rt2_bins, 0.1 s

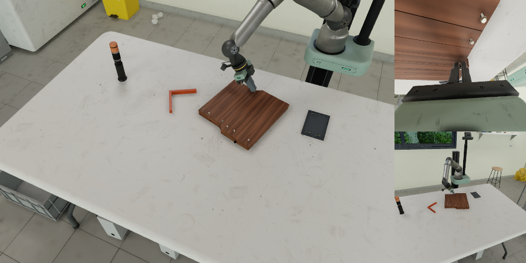R 536 -260 812, -2 54 -84, -100 -4 0, 6. Base. Camera 1635 2 1849, -56 -29 -77, -42 91 -3

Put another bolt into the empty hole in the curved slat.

0 128 128 127 128 128 128 255 128 128 128
